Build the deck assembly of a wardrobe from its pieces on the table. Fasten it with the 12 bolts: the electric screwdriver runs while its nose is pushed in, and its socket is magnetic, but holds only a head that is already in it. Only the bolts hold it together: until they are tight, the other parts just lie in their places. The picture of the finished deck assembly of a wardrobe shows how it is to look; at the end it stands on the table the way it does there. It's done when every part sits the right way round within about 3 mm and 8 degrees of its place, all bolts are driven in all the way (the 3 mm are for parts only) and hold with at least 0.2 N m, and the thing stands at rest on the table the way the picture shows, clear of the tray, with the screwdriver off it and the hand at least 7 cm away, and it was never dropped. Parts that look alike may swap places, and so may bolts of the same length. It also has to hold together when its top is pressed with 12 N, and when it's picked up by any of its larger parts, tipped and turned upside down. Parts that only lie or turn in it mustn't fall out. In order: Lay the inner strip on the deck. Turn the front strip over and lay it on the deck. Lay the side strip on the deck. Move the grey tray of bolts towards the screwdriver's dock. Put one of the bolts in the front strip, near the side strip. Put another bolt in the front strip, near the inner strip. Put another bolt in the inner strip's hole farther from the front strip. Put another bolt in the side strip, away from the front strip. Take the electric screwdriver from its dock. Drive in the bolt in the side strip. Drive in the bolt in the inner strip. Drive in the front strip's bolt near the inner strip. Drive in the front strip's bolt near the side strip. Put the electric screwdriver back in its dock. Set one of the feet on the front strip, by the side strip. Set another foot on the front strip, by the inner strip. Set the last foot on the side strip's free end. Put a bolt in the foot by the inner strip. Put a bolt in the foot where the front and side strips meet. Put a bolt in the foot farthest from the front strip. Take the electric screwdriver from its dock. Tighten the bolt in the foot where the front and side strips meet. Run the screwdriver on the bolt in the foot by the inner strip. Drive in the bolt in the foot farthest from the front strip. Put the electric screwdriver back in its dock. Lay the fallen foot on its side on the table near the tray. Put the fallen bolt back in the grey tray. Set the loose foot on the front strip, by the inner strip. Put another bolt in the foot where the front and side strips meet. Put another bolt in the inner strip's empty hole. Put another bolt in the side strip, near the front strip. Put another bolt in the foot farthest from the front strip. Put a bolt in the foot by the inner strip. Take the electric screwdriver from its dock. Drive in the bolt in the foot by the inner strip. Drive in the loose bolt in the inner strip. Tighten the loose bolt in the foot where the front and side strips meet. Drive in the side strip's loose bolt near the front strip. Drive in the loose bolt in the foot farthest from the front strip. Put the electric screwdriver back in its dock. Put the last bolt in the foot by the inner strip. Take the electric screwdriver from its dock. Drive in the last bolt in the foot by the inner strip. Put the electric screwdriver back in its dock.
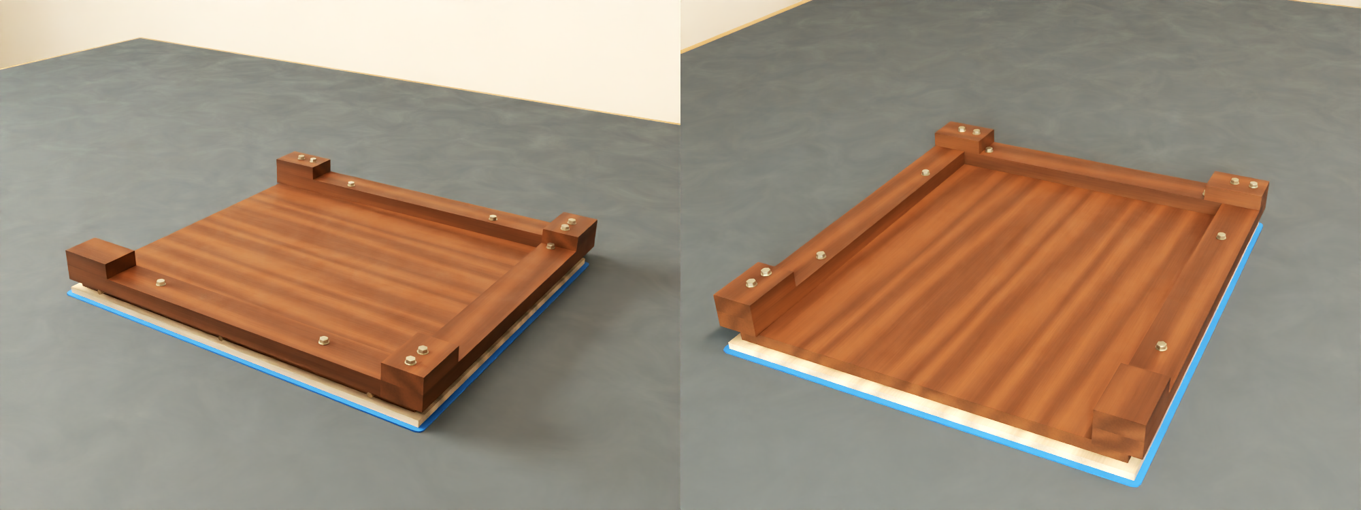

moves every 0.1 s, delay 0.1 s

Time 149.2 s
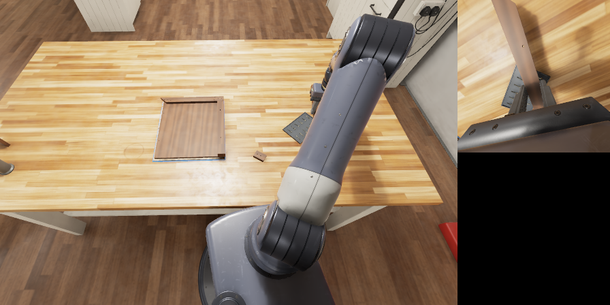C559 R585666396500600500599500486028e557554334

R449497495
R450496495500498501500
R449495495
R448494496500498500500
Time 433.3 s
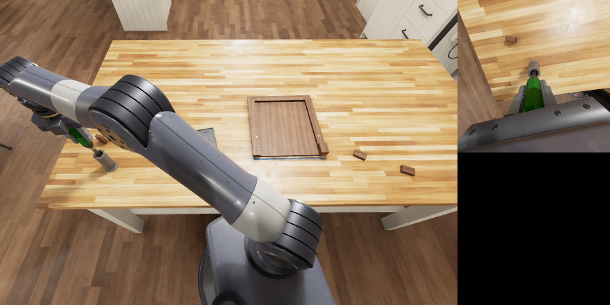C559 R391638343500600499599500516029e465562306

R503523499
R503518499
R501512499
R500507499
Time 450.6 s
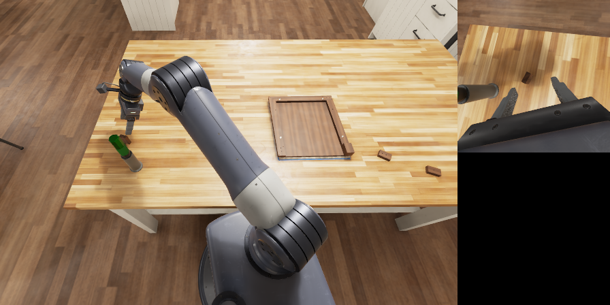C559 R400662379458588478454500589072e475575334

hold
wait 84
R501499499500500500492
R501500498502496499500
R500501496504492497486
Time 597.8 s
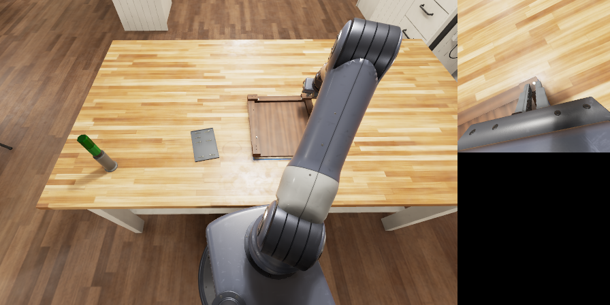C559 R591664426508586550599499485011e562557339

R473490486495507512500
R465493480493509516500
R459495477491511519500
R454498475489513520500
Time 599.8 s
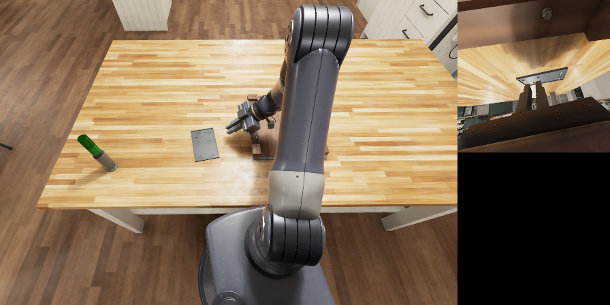C559 R498667375424565493514505401011e539553342

R485507491494503504500
R493503495497502502500
hold
hold
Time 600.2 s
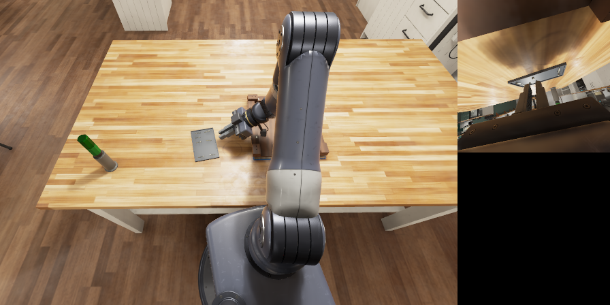C559 R494669373422562492511500401011e537555344

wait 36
R499500499
R495502499
R490503498
R483505497
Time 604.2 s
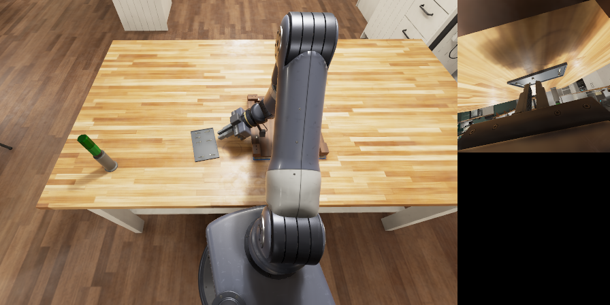C559 R491670373422562491511500401011e536556344

R478506497
R480507498
R485507498500500501500
R492507499
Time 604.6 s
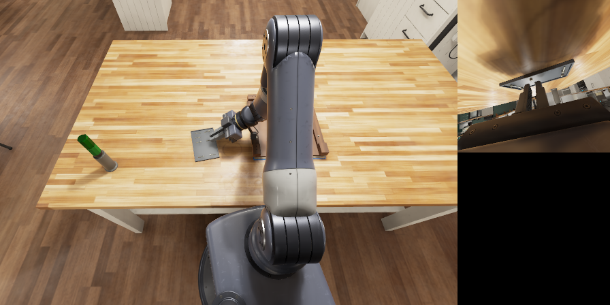C559 R483673372422561491511500401011e530558346

R497507500
R500505501
R500503501
hold
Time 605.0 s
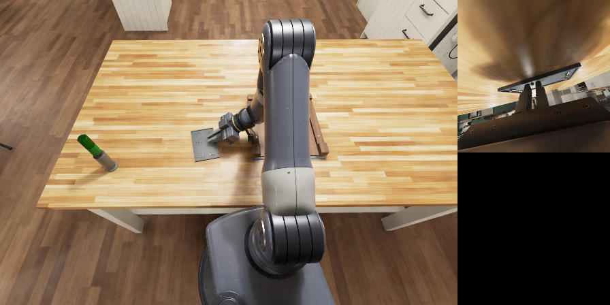C559 R482675372421561491511500401011e530560347

hold
R501502499500500499489
hold
hold
hold
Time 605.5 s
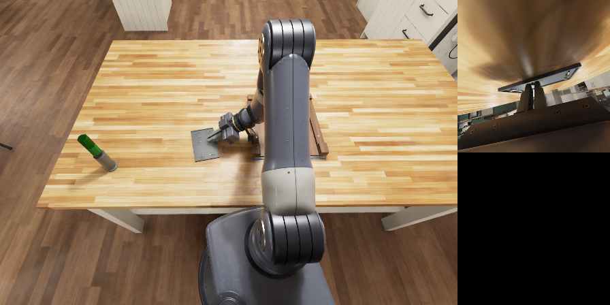C559 R482675373421561491511500401006e530560347

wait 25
R500501499
R500499500
R501495500
R503488502503498499500
R507482506507496498500
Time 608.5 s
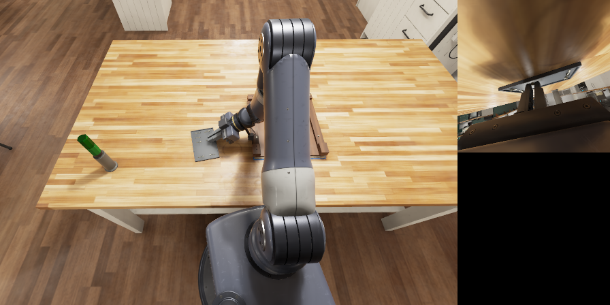C559 R482674373422562491511500401006e530558346

R514478512513492495500
R521476517519487493500
R525478523523484491500
R528481529527481489500
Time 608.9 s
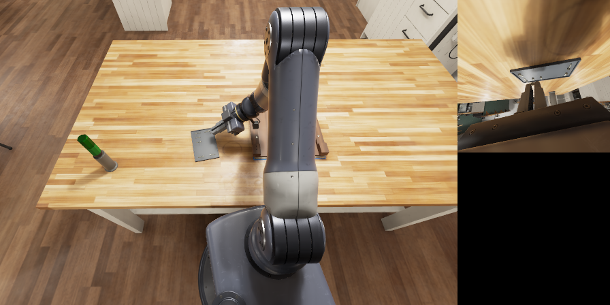C559 R488666378427568494523517404006e532551341

R527488530528479487500
R527494532528478486500
R527499531527478486500
R529500529526478486500
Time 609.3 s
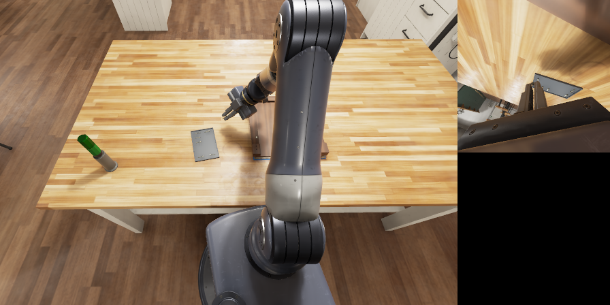C559 R501660393443582506560547435006e534546336

R530501529525478484500
R530501530524478483500
R529500530524478482500
R529499529523477481500
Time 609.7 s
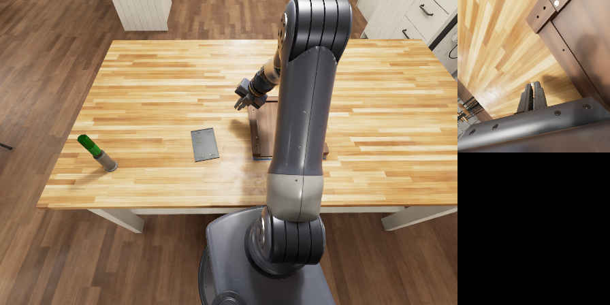C559 R514661406458588522586546479006e536547336

R529499529522477480500
R528499529520478480500
R525499525517481481500
R521500521515484484500
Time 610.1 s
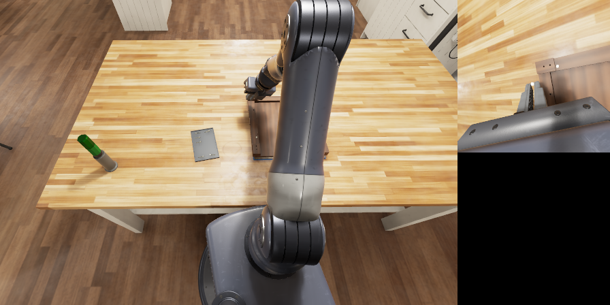C559 R525661418472589537596522518006e537548337

R514503514510489489500
R508505508506494493500
R504505504503497496500
R502504501
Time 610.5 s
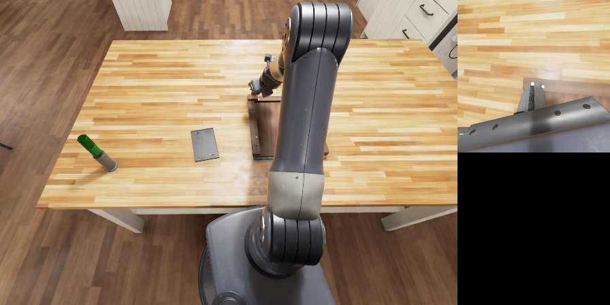C559 R532662425481586547593500537006e538550339

hold
R500500499
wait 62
R500500499
R501502499501500500500
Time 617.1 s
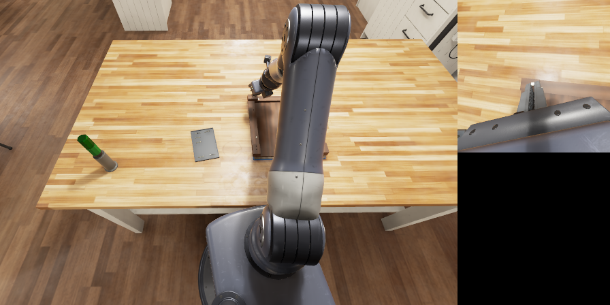C559 R532663425482586548593499538006e538551340

R501503499
R501502499
R501501499
R501501499
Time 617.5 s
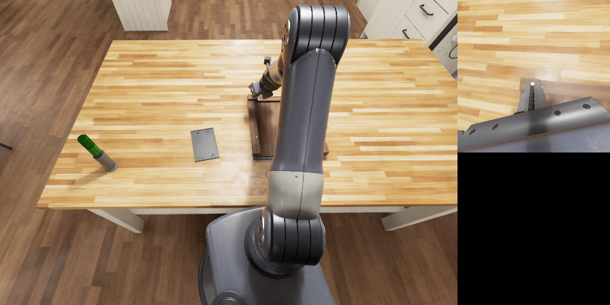C559 R532665425482585548593499538006e539551340

R501501499
R501501499
R500501499
R500502499
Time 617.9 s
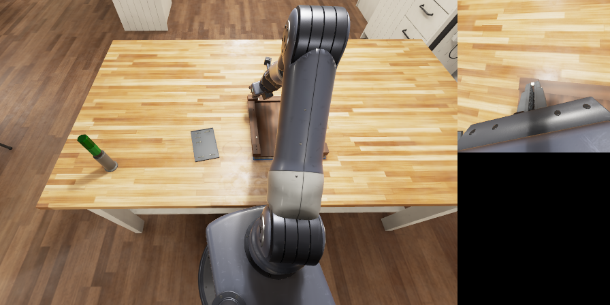C559 R532665425481585549593499538006e539552341

hold
hold
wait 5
R500501499
R501499499
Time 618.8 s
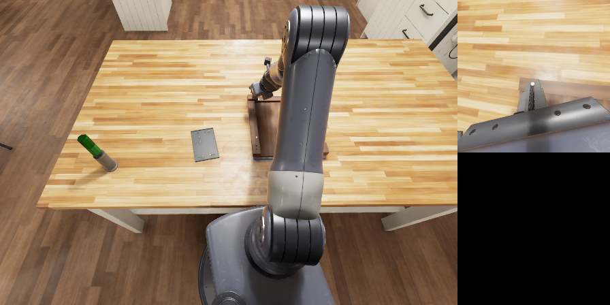C559 R532665425481585549593499538006e539552341

R501499498
R500499498
hold
R500500498
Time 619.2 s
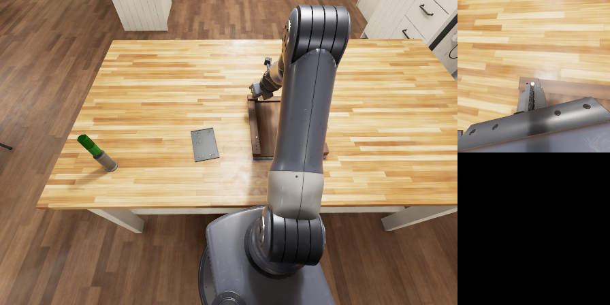C559 R532665425482585548593499538006e539552340

R500501498
R500501499
R500502499
hold
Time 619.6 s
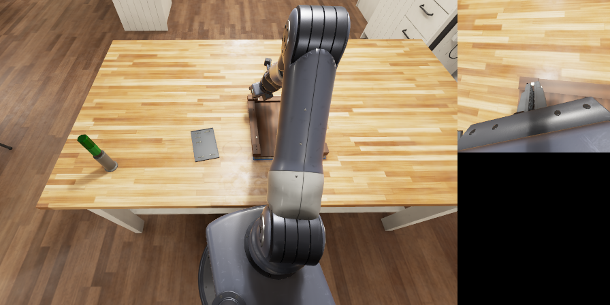C559 R532666425482585549593499538006e539552341

R500500500
hold
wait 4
R501500499
R500502499
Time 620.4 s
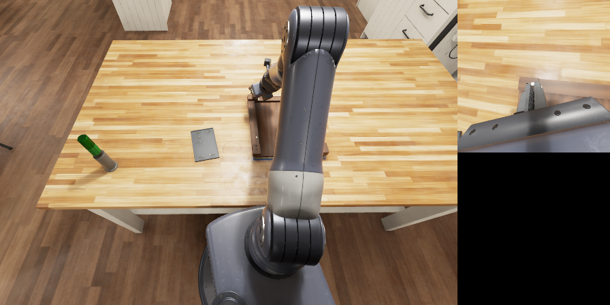C559 R532666425482585548593499538006e539552341

R500502499
hold
R500500499
R500500499500500501514
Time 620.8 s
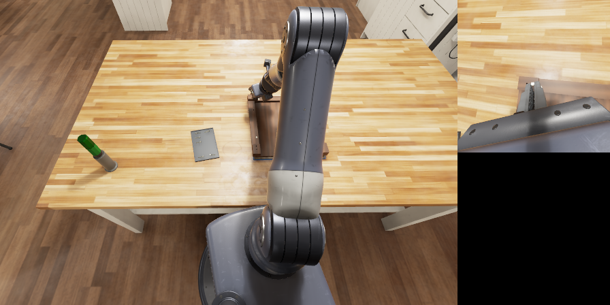C559 R532667425482585549593499538006e539552341

R500499499500500501505
hold
hold
hold
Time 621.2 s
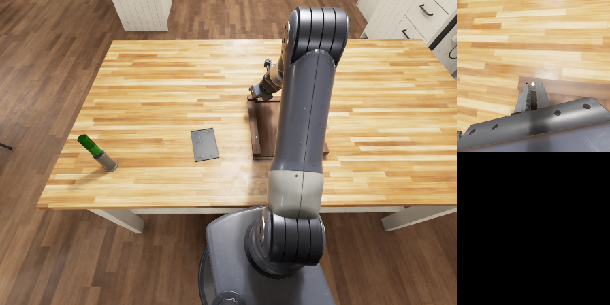C559 R532667425481585548593499538011e539553341

hold
hold
hold
hold
